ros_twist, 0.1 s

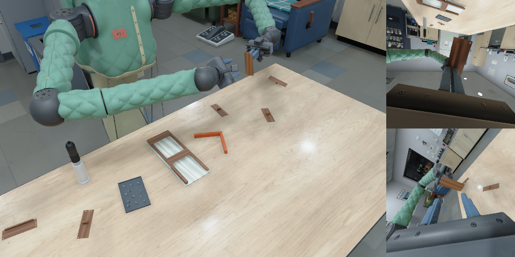R 693 170 1114, -26 94 -24, 73 2 -68, 50. L 647 312 1088, 25 -96 -13, 97 24 10, 5. Base. Camera 1422 -591 1693, -61 46 -65, 62 78 -2

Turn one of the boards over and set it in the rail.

right_twist: {linear: {x: 0.000, y: 0.000, z: 0.000}, angular: {x: 0.00, y: 0.00, z: 0.00}}
right_gripper: {position: 0.050}
left_twist: {linear: {x: 0.044, y: -0.080, z: 0.046}, angular: {x: -0.73, y: 0.92, z: 0.05}}
left_gripper: {position: 0.000}
cmd_vel: {linear: {x: 0.000, y: 0.000}, angular: {z: 0.00}}
